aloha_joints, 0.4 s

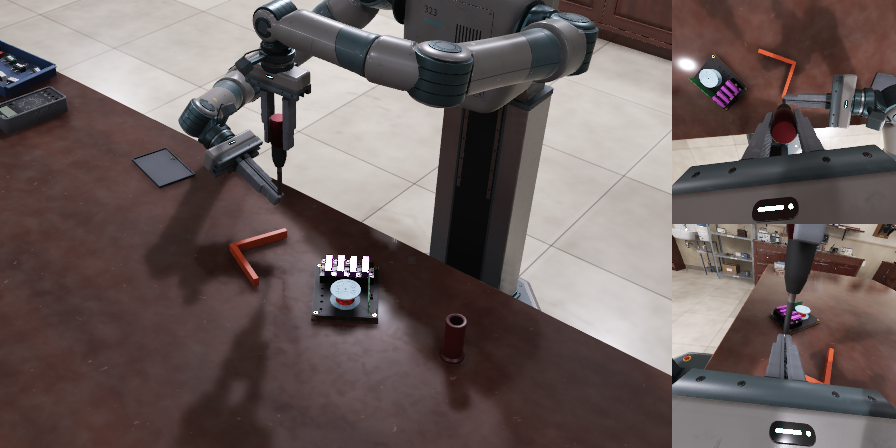R joints 24 43 -24 105 -72 69 118, 541 -149 106, 4 93 -37, 100 -5 0, 2. L joints 101 -1 -89 86 -79 91 90, 542 -136 255, -1 0 -100, 6 -100 0, 37. Torso joints 663. Base. Camera 1709 943 1217, -63 -50 -60, -63 77 2
[1.762, -0.012, -1.553, 1.504, -1.376, 1.596, 1.577, 0.29, 0.412, 0.755, -0.426, 1.824, -1.254, 1.196, 2.059, 0.01, 0.663, 0.000, 0.000, 0.000]

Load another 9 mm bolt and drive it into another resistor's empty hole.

[1.763, -0.012, -1.555, 1.507, -1.380, 1.595, 1.579, 0.22, 0.408, 0.752, -0.426, 1.819, -1.251, 1.196, 2.050, 0.00, 0.663, 0.000, 0.000, 0.000]
